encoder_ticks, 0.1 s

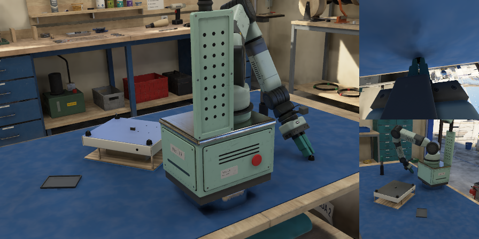R joints 42 67 -27 119 -41 17 -25, 11 -398 23, -63 -12 -77, 17 -98 1, 8. Camera -847 588 608, 82 -46 -34, -50 -86 -5
2523,2813,1740,3400,1583,2245,1761,8

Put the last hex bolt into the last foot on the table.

2520,2813,1736,3404,1582,2236,1765,32
